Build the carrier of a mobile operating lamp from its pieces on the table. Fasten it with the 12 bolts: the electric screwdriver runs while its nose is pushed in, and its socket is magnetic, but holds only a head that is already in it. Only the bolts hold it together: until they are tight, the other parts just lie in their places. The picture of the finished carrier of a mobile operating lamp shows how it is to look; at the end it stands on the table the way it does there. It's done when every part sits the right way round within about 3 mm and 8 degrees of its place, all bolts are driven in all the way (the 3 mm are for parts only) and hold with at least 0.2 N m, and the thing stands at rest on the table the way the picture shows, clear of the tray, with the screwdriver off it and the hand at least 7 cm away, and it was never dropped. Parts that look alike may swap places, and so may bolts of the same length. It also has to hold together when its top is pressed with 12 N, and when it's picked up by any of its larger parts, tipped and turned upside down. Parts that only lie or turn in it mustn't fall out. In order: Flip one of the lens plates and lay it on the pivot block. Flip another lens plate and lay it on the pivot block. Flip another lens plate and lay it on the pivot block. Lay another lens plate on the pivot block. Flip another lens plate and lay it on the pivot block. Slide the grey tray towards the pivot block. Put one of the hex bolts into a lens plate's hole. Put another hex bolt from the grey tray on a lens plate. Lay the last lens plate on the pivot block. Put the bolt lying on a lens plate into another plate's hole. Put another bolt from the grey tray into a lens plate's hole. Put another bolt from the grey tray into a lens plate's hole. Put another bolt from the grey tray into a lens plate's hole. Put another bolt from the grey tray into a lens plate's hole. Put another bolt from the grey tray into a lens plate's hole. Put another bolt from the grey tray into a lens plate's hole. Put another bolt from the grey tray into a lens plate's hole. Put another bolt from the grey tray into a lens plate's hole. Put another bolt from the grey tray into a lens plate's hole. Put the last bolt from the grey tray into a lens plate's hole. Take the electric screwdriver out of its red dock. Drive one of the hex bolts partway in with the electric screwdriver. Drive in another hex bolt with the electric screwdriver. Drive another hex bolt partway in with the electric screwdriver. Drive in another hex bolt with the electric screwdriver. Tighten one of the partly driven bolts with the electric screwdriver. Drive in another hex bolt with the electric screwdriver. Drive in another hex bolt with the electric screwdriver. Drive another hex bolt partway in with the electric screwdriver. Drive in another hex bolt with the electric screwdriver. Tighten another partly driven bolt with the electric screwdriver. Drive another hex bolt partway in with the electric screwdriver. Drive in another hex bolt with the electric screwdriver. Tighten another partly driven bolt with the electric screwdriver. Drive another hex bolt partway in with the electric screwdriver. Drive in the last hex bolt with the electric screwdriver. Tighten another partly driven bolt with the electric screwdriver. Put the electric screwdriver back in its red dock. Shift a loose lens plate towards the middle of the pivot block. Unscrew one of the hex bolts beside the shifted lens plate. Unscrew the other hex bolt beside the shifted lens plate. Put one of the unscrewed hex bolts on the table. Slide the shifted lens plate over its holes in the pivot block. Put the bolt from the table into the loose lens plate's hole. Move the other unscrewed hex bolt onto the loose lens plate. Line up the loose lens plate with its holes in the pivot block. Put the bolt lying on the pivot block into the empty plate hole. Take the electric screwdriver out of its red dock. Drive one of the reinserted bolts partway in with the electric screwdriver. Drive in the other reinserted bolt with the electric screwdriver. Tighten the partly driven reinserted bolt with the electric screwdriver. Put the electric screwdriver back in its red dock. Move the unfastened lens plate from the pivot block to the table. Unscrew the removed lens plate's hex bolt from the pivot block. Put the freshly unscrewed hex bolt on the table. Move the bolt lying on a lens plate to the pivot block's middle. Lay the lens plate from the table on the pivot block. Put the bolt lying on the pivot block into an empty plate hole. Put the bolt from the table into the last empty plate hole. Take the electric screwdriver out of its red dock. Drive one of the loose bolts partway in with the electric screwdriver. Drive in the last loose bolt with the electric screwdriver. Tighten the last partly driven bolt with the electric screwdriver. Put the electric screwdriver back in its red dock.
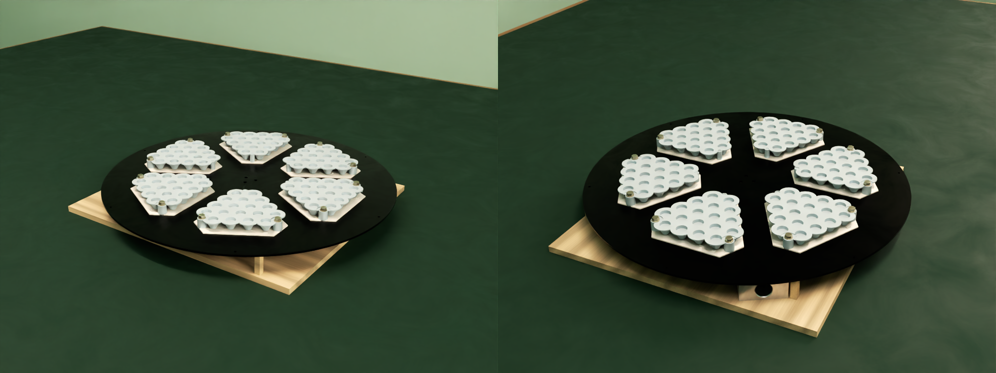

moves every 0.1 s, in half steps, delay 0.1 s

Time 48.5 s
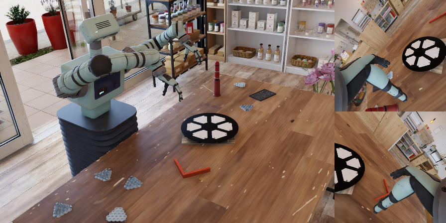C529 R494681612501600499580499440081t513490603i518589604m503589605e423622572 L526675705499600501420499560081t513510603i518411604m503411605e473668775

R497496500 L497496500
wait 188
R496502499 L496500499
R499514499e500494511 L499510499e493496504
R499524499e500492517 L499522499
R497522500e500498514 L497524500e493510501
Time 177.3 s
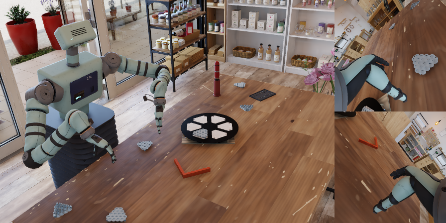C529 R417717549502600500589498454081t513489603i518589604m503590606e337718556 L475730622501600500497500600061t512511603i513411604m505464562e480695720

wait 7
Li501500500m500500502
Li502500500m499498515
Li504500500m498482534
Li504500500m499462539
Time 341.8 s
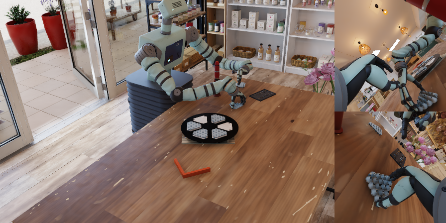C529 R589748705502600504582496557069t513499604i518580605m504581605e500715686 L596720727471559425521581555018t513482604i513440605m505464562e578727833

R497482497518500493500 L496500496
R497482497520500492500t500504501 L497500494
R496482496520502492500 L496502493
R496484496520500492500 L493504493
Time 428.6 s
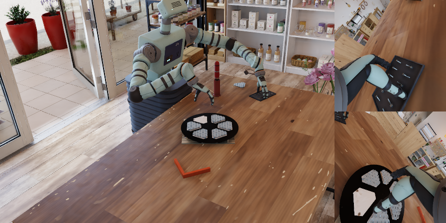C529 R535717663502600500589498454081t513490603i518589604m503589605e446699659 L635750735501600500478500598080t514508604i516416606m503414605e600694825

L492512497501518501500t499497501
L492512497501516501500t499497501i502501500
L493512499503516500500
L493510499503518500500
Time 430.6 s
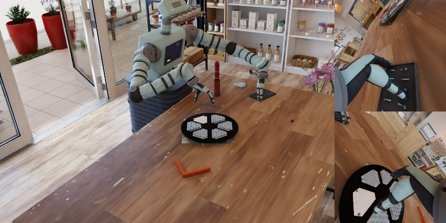C529 R535717663502600500589498454081t513490603i518589604m503589605e445698659 L631751731501600501526499597081t513508604i518414605m500410604e599697815

hold
hold
Lt499497501
L496502504t499498501i500501500
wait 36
L496500504
L496496504
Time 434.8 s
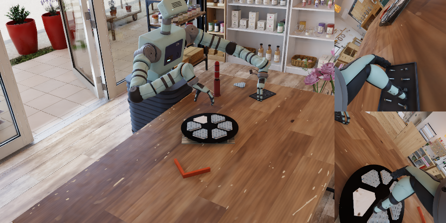C529 R535717663502600500589498454081t513490603i518589604m503589605e445698659 L631750731501600500527499596081t513508604i518415605m500410604e599697814

L496492504
L496488504
L497484503t500502500i500498500m502502501
L499478501t500503499i500497499m501501500
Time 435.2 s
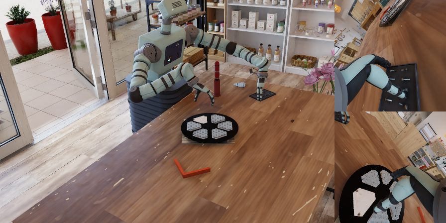C529 R535717663502600500589498454081t513490603i518589604m503589605e445698659 L631749731501600501527499596079t513506605i518416605m503412605e599696815

L499498501
hold
hold
hold
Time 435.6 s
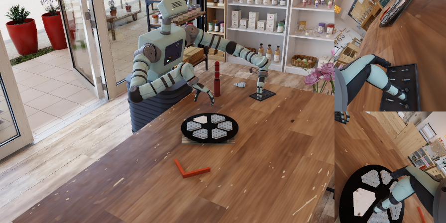C529 R535717663502600500589498454081t513490603i518589604m503589605e446698659 L631749731501600501527499596081t513509604i518416606m503413605e599697815

hold
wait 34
L497494503
L499490501
L499482501
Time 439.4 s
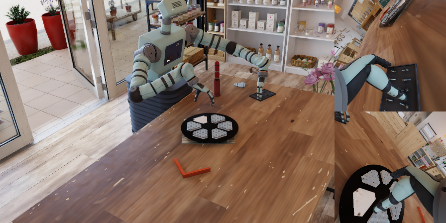C529 R535717663502600500589498454081t513490603i518589604m503589605e445698659 L630748731501600501527499596081t513509604i518416606m503413605e599696815

L497472503
L497468503
L497474503
L499482501
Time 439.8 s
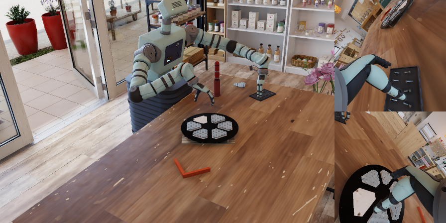C529 R535717663502600500589498454081t513490603i518589604m503589605e445698659 L630743731501600501527499596081t513509604i518416606m503413605e600694816

L500490503
hold
hold
hold
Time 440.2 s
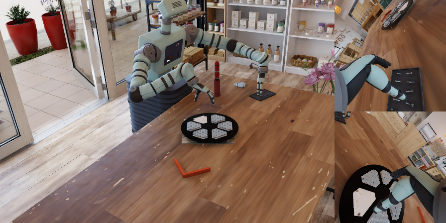C529 R535717663502600500589498454081t513490603i518589604m503589605e445698659 L630742731501600501527499596081t513509604i518416606m503413605e600693817

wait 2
Li499496499m500504500
Li498496498m500523497
Lt500501500i496495498m501544480
Lm502543465
Lt500501500i497497499m502527462
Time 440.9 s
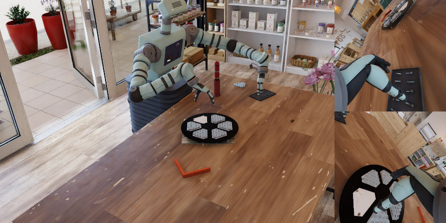C529 R535717663502600500589498454081t513490603i518589604m503589605e445698659 L630742731501600501527499596064t513510603i514413605m504454588e600693817

Lt500501500m501510475
Li499498499
hold
hold
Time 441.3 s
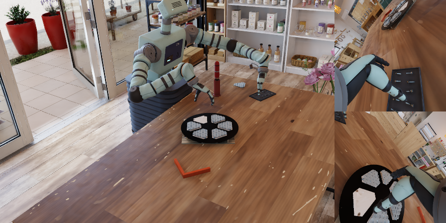C529 R535717663502600500589498454081t513490603i518589604m503589605e445698659 L630742731501600501527499596061t513511603i513411604m505464563e600693817

hold
L501496504500496500500t500491502i500510502
L506496509500492503500
L515498516499484504500t500492501i500509501
L525500523497474508500t500496500i500505500
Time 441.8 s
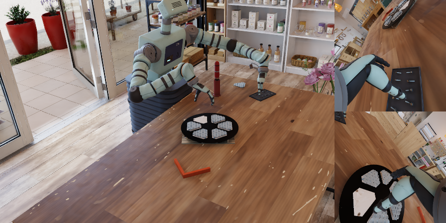C529 R535717663502600500589498454081t513490603i518589604m503589605e445698659 L632742732499600501523500597049t513504605i513419605m505464563e601693818

L531498526497468511500t500497500
L534498529498464510500t500497500
L534500529498464510500t500497500i500505500
L532498527497466511500t500488500i500514500m500500498
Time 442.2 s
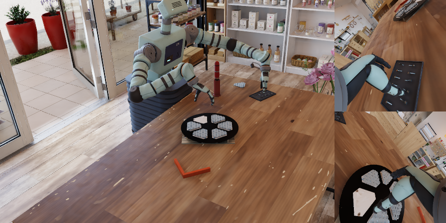C529 R536717663502600500589498454081t513490603i518589604m503589605e445698659 L639742738492600498498502600044t513499605i513423605m505464563e601693823

L532498527497466511500t501479499i501522499m500500497
L535500530498464510500t500501500i500495500m500499500
L536502532498464510500m500500501
L536500532498464510500m500500502
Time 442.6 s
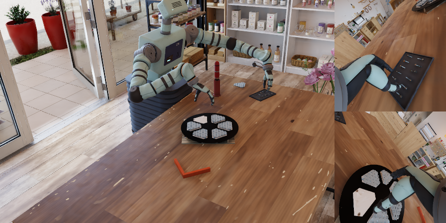C529 R536717663502600500589498454081t513490603i518589604m503589605e445698659 L648743745484599493470502596028t513489605i513433606m505463561e601693827

L535498530497466508500
L534500529497466508500
L527500524499472507500
L517498517500480506500
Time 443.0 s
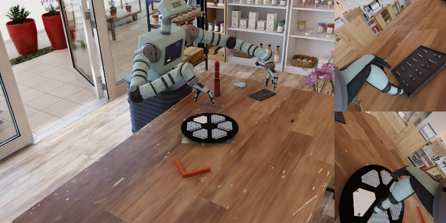C529 R536717663502600500589498454081t513490603i518589604m503589605e445698659 L656744751480597487447500585042t513498605i513423605m505463562e601692830

L508496509499488504500
L503496503
hold
hold
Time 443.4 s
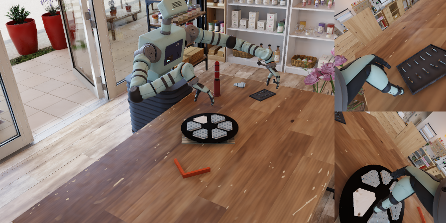C529 R536717663502600500589498454081t513490603i518589604m503589605e446698659 L658744753478596484440500580042t513498605i513423605m505463562e601692831

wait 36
L497500500
L496504499503500500500
L497510497503502500500
L499514499501504501500
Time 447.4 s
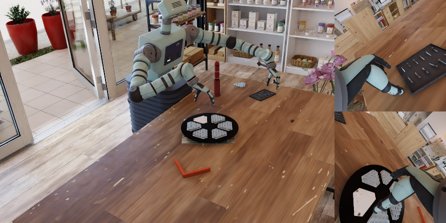C529 R536717663502600500589498454081t513490603i518589604m503589605e446698659 L658745752478596485441499581042t513498605i513423605m505463562e601692829

L497512500
L496508499501502499500
L497502500
L499498501500500500500
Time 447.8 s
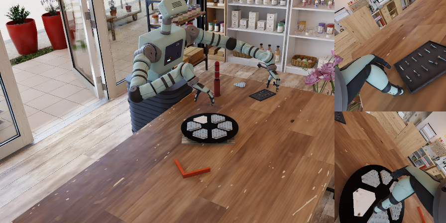C529 R536717663502600500589498454081t513490603i518589604m503589605e446698659 L658748752477597487443498582042t513498605i513423605m505463562e600694827

hold
L497496500
hold
hold
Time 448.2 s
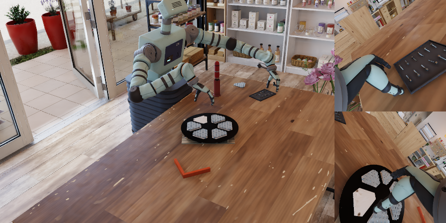C529 R536717663502600500589498454081t513490603i518589604m503589605e445698659 L658748752477596487443498582042t513498605i513423605m505463562e600694827

L497498503
L497500503
L497504503e501498493
L497508503
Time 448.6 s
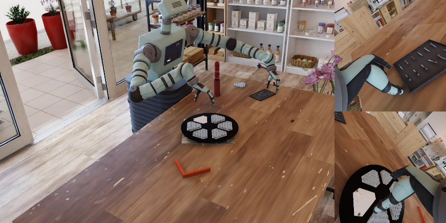C529 R536717663502600500589498454081t513490603i518589604m503589605e446699659 L657749752477596487442498582042t513498605i513423605m505463562e600694827

L497508503
L497506500
L499506501
L497496503
